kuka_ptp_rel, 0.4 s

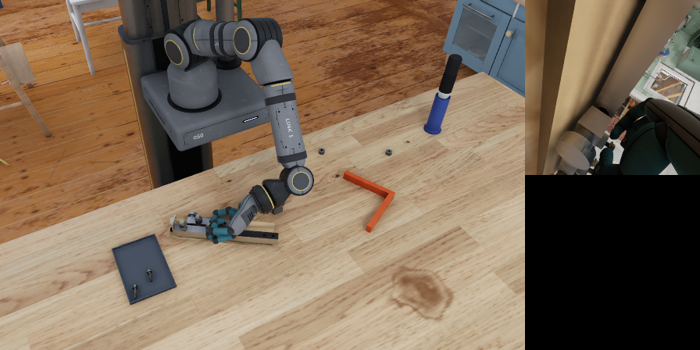R joints -20 59 -18 86 -63 74 60, 478 -154 43, -61 -74 -30, 77 -64 0, 7, tips 15 26 90, 15 54 92, 5 37 62. Torso joints 464. Base. Camera 1116 -384 846, -62 36 -70, 49 87 1

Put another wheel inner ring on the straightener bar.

PTP_REL {A1 -0.89, A2 -4.33, A3 0.11, A4 3.60, A5 -0.74, A6 -1.25, A7 -1.38}
GRIP(6.8)
